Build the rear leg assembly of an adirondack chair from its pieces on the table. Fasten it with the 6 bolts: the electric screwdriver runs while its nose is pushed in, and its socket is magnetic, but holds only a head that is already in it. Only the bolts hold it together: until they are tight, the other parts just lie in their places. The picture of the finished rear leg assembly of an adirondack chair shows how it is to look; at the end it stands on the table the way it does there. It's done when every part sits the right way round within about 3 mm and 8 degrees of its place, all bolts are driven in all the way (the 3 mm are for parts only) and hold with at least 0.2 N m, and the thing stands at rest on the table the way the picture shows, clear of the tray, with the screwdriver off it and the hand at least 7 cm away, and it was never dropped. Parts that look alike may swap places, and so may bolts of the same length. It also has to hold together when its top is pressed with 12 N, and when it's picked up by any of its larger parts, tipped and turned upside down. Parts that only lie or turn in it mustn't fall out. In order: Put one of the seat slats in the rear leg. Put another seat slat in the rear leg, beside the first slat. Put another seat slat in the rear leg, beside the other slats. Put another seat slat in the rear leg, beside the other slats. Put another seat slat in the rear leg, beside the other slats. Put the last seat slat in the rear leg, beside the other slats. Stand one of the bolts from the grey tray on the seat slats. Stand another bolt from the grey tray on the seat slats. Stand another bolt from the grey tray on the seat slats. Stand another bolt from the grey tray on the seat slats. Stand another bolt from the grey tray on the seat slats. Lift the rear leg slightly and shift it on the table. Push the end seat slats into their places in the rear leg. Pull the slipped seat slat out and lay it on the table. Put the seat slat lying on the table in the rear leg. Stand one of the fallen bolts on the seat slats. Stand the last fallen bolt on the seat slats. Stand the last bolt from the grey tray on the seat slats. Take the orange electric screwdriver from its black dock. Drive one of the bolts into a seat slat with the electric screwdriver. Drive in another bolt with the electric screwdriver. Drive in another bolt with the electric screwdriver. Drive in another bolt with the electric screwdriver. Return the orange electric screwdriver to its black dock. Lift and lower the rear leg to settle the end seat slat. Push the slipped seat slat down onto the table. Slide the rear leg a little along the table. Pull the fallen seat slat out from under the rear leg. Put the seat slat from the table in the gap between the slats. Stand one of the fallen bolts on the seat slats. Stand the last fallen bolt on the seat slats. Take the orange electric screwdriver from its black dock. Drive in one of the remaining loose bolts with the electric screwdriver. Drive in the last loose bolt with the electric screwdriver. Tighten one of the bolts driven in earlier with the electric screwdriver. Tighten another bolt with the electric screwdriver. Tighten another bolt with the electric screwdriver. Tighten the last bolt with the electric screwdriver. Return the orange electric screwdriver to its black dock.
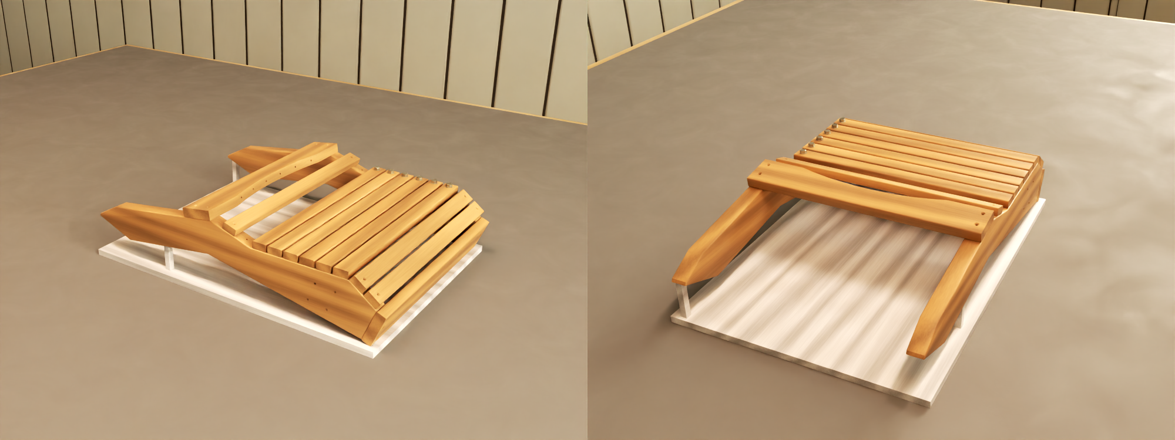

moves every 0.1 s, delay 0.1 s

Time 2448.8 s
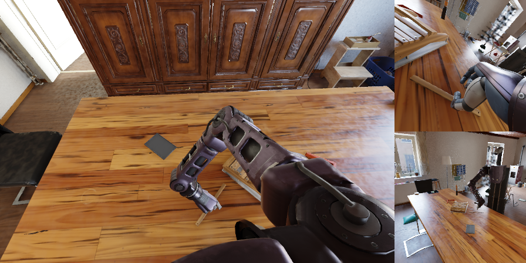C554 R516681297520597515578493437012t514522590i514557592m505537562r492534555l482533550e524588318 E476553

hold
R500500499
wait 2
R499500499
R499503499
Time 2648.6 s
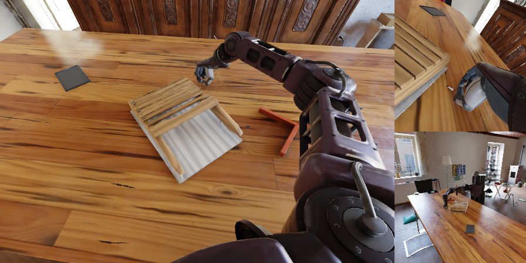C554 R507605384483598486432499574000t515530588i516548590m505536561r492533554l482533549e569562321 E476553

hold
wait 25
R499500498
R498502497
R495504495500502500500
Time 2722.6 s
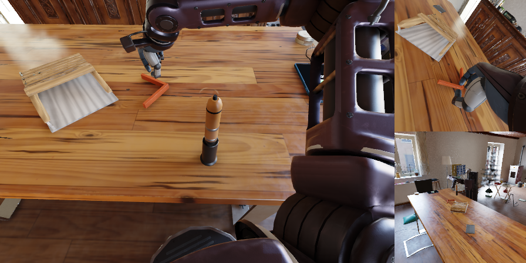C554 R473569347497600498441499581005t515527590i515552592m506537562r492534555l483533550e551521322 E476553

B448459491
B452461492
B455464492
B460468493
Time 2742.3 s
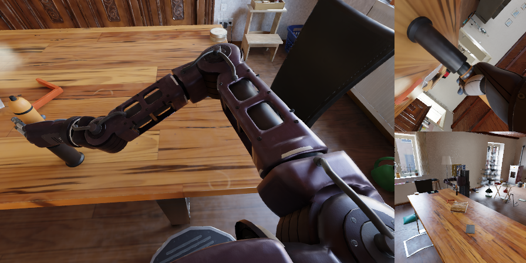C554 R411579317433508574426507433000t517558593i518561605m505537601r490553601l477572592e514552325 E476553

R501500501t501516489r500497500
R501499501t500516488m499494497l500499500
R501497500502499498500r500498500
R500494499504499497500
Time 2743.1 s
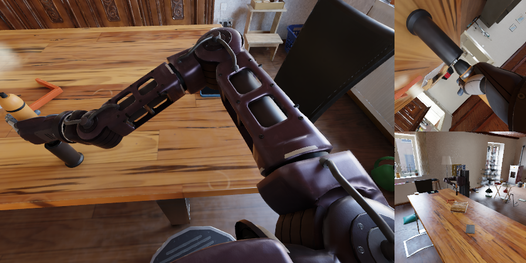C554 R411574316433507574427515433000t516558594i517561605m504536601r490550601l477570592e513545324 E476553

R500470499r500503500
R500469500500500499500t502516488r500501500
R500469500r500497499e504471494
R500469499r500496499
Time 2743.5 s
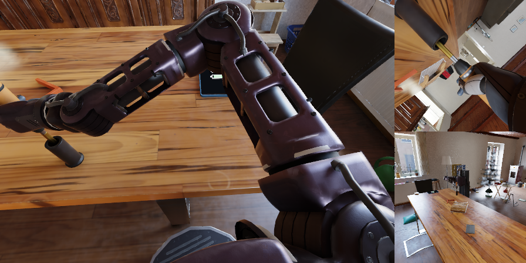C554 R411563317433507574428517433000t516558594i518561605m504536602r490552602l477570592e513535323 E476553

R500472498
R499476498r500501500
R499484498r500503501
R499491498t501517487r500502501
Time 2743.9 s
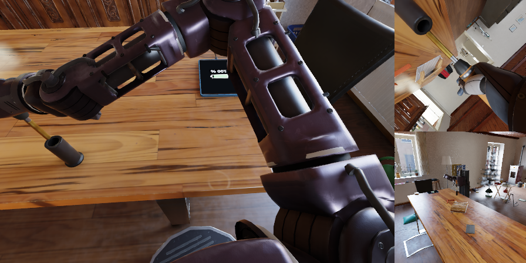C554 R410553316433507574428517433000t516558594i518561605m504536602r490549601l477570592e515526321 E476553

R500497498r500499500
hold
Rt502517487r500499500
Rr500502500
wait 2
Rr500497499
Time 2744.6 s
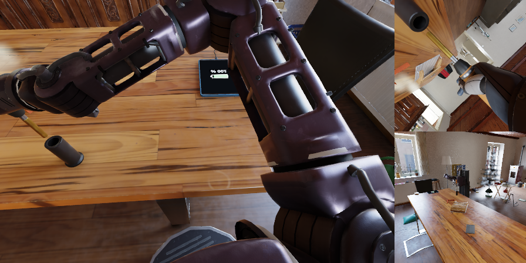C554 R410551316433507574428517433000t516558594i518561605m504536602r490551601l477570592e515524320 E476553

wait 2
Rr500501501
Rr500502501
Ri500490498
Rr500502501
Rr500501500
hold
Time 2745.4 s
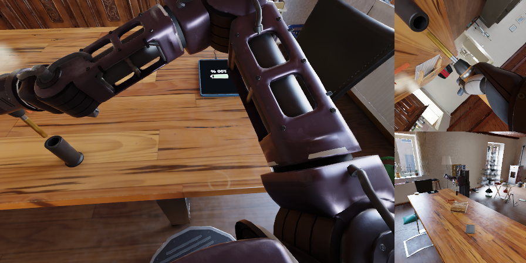C554 R410551316433507574428517433000t516558594i518561605m504536602r490551601l477570592e515524320 E476553

hold
Rm500496499r500499500
Rr500498499
Rm500496498
Rm500495497r500501500
Rm500494496r500500501
hold
Rm500496498r500499500
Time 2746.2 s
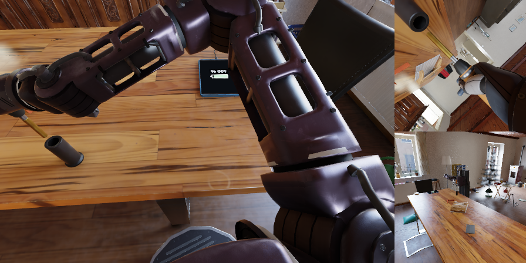C554 R410551316433507574428517433000t516558594i518561605m504535601r490550601l477570592e515524320 E476553

Rm500497499r500503501
Rt501517487
hold
Rr500500499
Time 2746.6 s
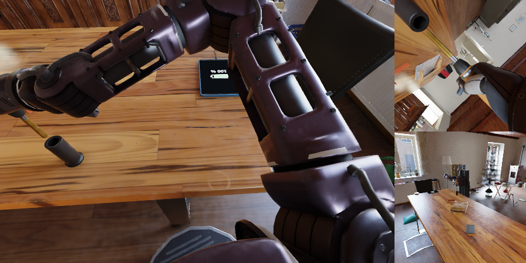C554 R410551316433507574428517433000t517558595i518561605m505536602r490552602l477570592e515524320 E476553

Rr500499499
Rr500497499
Rr500496499
hold
Rr500501500
Rr500504501
Rm499495497
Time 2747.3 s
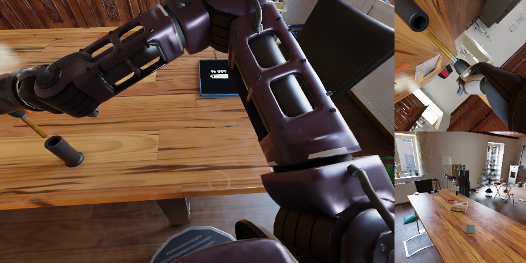C554 R410551316433507574428517433000t517558595i518561605m505536602r490549601l477570592e515524320 E476553

Rr500499500
Rr500496499
Rm500497498
Rm500497499r500501500
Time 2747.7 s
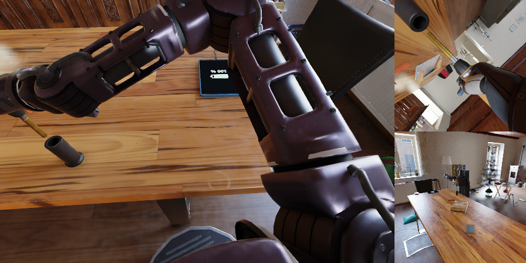C554 R410551316433507574428517433000t516558594i518561605m504535601r490549601l477570592e515524320 E476553

Rt501517486r500504501
R500496499
R500490499r500499500e500488500
R500481499r500496499
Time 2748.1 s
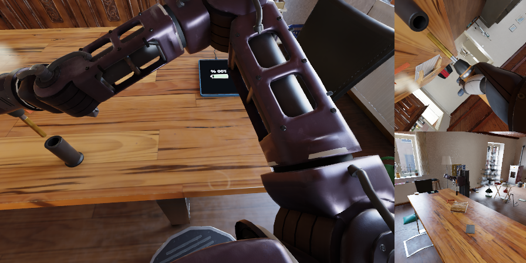C554 R410551316433507574428517433000t516558594i518562605m503535602r490552602l477570592e515524320 E476553

R500474498e499473500
R500471498r500501500e499470501
R500465499r500504501e498463503
R500463499e498461504
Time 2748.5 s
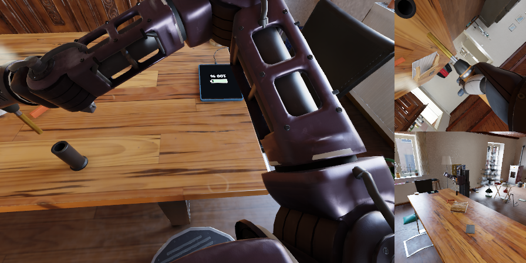C554 R410548316433507574428517433000t516558594i518562605m503535602r490549601l477570592e515522319 E476553

R500461498r500499500e498459505
R500462498r500496499e497459507
R500464498e496460508
R500469499r500501500e495463510
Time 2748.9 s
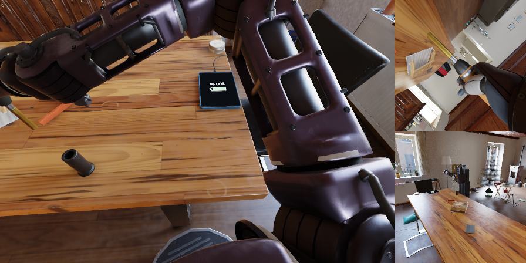C554 R410544316433507574428517433000t516558594i518562605m503535602r490549601l477570592e516519318 E476553

R500473499r500504501e495467511
R500480499m501496498e495473512
R500487499r500499500e495481512
Rr500496499e495489511
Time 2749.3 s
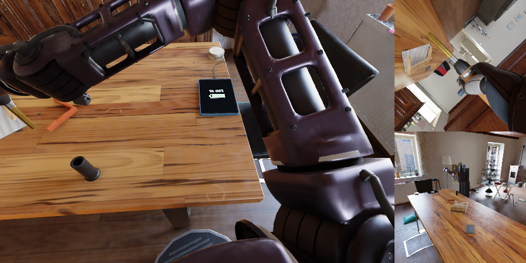C554 R410544316433507574428517433000t516558594i518562605m504535602r490552602l477570592e516518317 E476553

Rt501516487e496494509
Rr500501500
Rr500504501
Rt501517487
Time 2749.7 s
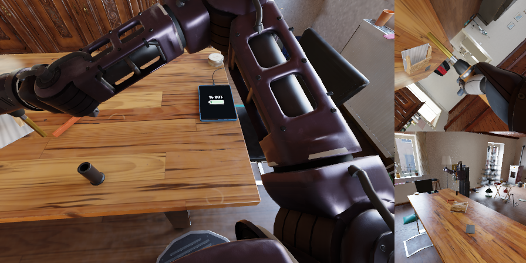C554 R410552316433507574428517433000t516558594i518562605m504535602r490550601l477570592e515524320 E476553

Rr500499500
Rr500496499 B500502500
R500498498 B498511499
Rr500501500 B496526497
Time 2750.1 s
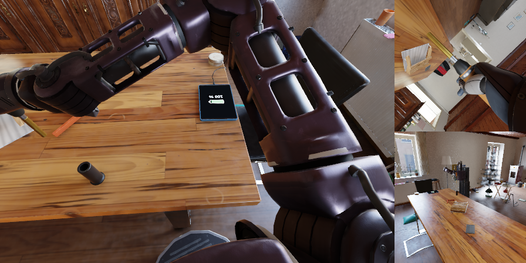C554 R410551316433507574428517433000t516558594i518561605m504535602r490550601l477570592e515523320 E476553

Rr500504501 B495541495
B494553493
Rr500499500 B492559492
Rr500496499 B492560492
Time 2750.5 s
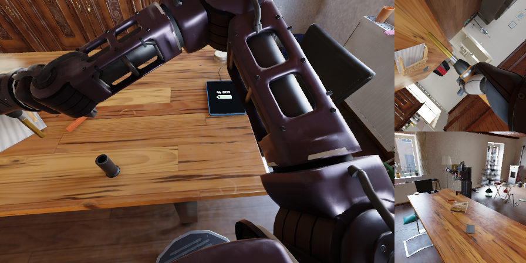C554 R410551316433507574428517433000t516558595i518561605m504535602r490552602l477570592e516523321 E476553

B493557493
Rt502517486i499489498r500501500 B494549494
Rr500504501 B495538495
B497522497
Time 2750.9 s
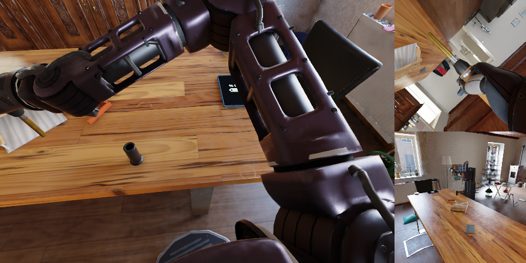C554 R411551316433507574428517433000t516558594i517562605m504535602r490550601l477570592e517523321 E476553

Rr500499500 B499509499
Rr500496499 B502505499
Rr500497499 B506509498
Rr500501500 B510517497
